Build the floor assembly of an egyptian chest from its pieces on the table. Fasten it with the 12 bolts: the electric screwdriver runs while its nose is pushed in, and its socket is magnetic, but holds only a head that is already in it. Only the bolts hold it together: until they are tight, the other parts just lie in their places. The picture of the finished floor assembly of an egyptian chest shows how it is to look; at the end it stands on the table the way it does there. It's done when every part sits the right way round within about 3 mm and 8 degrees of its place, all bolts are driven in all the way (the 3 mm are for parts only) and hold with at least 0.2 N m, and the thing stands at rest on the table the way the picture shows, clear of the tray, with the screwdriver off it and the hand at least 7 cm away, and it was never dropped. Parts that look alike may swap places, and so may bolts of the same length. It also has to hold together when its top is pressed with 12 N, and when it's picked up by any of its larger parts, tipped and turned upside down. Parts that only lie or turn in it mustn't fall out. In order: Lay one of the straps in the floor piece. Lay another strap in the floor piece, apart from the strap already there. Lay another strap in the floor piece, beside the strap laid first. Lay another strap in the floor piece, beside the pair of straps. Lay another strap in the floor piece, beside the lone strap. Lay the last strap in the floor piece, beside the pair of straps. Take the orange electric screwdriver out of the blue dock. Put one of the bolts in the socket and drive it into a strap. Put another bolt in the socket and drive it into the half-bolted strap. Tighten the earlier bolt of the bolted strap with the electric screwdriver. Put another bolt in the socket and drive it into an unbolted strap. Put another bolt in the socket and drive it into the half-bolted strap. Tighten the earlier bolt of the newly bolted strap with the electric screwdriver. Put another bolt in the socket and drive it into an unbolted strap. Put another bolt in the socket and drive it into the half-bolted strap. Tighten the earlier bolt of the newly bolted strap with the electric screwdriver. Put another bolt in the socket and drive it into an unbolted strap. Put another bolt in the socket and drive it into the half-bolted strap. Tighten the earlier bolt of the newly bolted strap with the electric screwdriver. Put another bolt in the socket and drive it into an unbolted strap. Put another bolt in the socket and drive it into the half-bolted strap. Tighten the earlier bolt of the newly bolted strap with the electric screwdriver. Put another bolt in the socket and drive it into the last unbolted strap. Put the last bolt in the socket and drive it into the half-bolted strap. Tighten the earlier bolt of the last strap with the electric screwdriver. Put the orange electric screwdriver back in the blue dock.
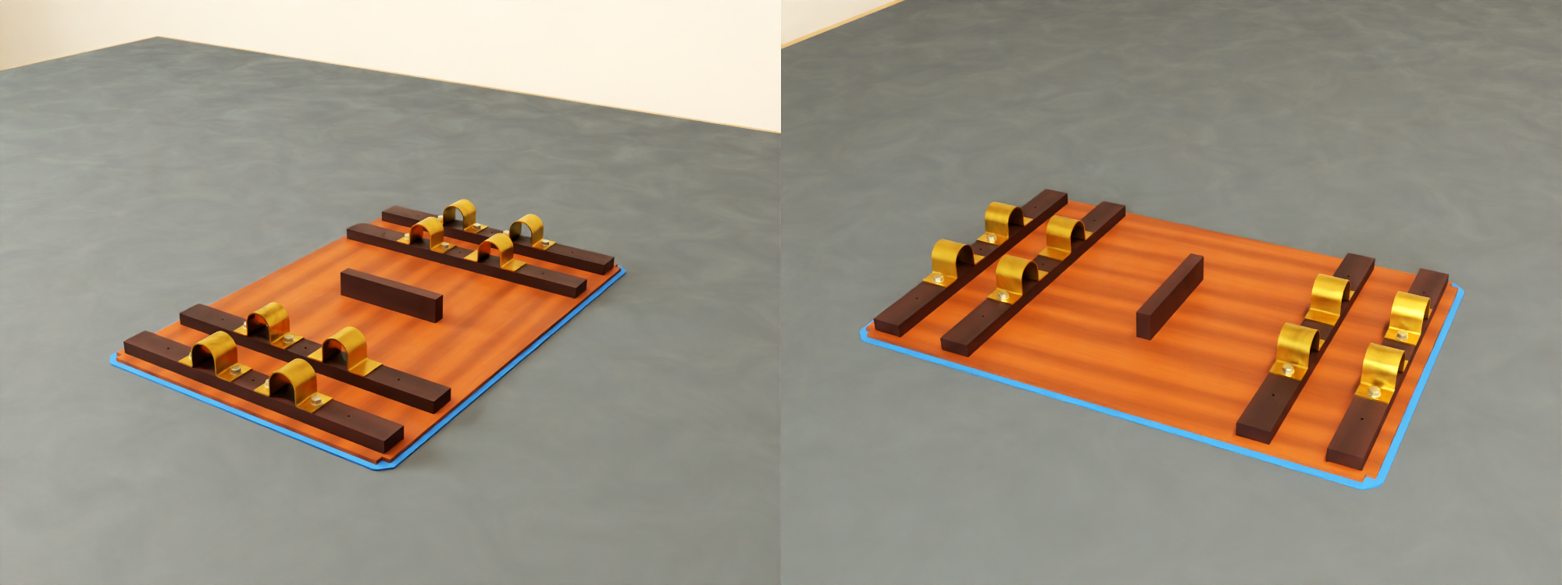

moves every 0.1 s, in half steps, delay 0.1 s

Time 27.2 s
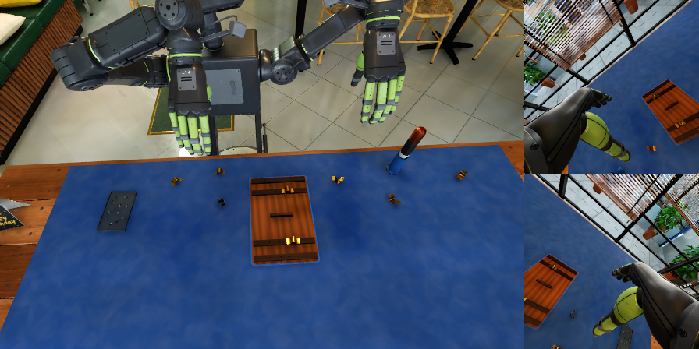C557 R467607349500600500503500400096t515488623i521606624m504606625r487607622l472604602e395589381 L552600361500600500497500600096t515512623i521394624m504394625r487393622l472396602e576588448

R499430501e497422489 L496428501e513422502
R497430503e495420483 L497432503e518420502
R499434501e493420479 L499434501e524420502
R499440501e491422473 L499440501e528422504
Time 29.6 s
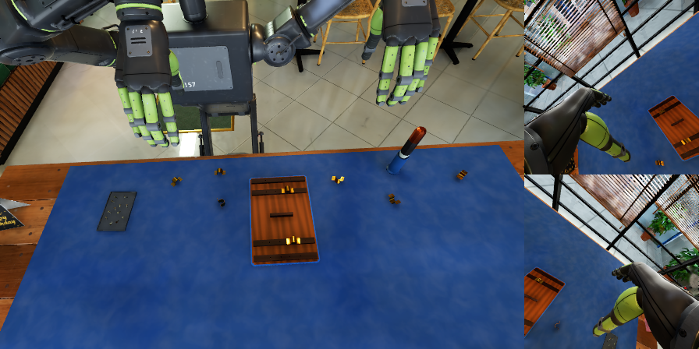C557 R460580331500600501502501400096t515488623i521606624m504606625r487607622l472604602e390561367 L546573343500600501497499600096t515512623i521394624m504394625r487393622l472396602e571559433

hold
hold
hold
hold
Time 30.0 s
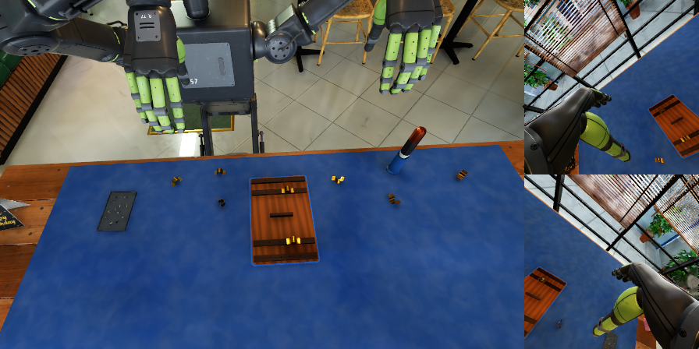C557 R463578337499600499503499400096t515488623i521606624m504606625r487607622l472604602e391561367 L548572349500600499497501600096t515512623i521394624m504394625r487393622l472396602e571560434

hold
hold
hold
hold
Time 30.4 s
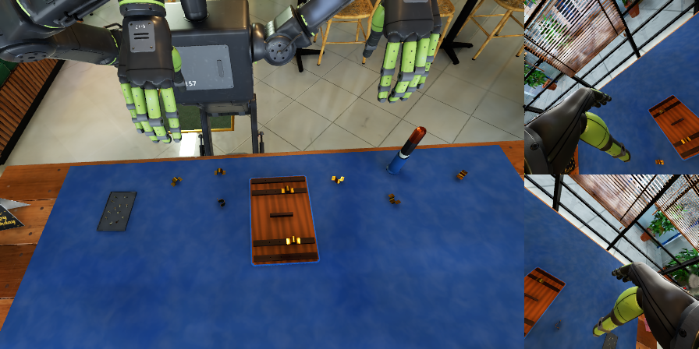C557 R462579334500600500502500400096t515488623i521606624m504606625r487607622l472604602e390561367 L547572346500600500497500600096t515512623i521394624m504394625r487393622l472396602e571560433

hold
R494500497
L496498498
hold
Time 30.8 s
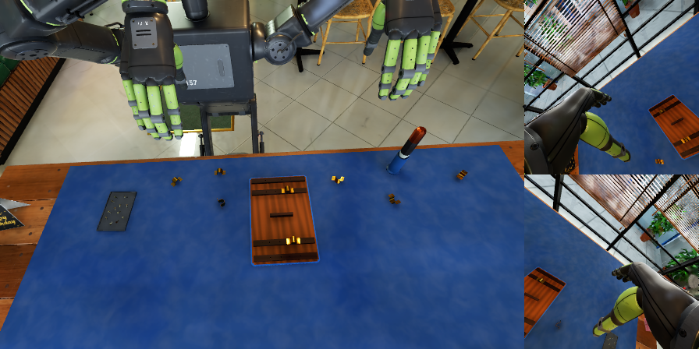C557 R462579334500600500502500400096t515488623i521606624m504606625r487607622l472604602e390561367 L547572347500600500497500600096t515512623i521394624m504394625r487393622l472396602e571559433

hold
hold
hold
hold
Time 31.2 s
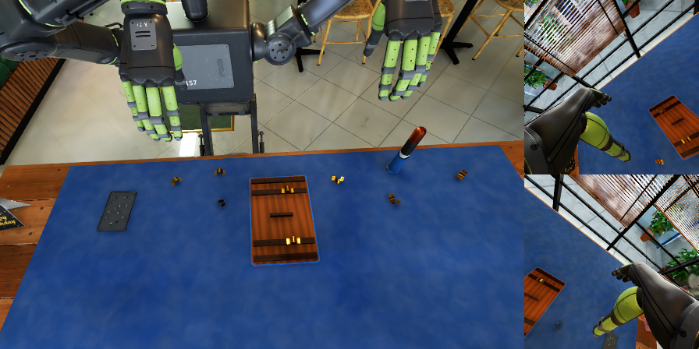C557 R462579334500600500502500400096t515488623i521606624m504606625r487607622l472604602e390561367 L548572347500600500497500600096t515512623i521394624m504394625r487393622l472396602e571560433

hold
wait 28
R500500503501500499500
R506506506504498493500
R515512510507496487500
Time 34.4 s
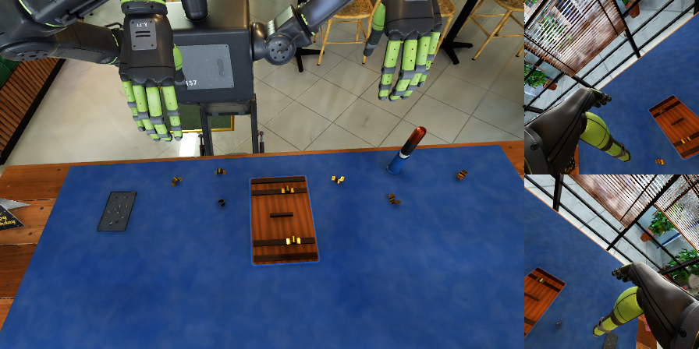C557 R462579334500600501502501400096t515488623i521606624m504606625r487607622l472604602e390561367 L548572347500600500497500600096t515512623i521394624m504394625r487393622l472396602e571559433

R524516513510494482500e496514490
R531520518516492476500
R536524524522492471500e490524484
R542526532526492467500
